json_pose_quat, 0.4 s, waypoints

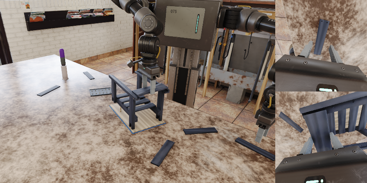R 542 -38 211, -4 3 -100, -60 -80 -1, 56. L 492 469 77, 0 0 -100, 91 -41 0, 55. Base. Camera 1364 260 624, -82 -36 -44, -41 91 3
{"right": {"position": [0.542, -0.038, 0.211], "rotation": [0.010, -0.949, 0.315, 0.023], "gripper": 0.056}, "left": {"position": [0.492, 0.469, 0.077], "rotation": [0.001, 0.840, 0.543, 0.001], "gripper": 0.055}, "base": [0.000, 0.000, 0.000]}

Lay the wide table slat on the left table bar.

{"right": {"position": [0.546, -0.042, 0.205], "gripper": 0.046}}
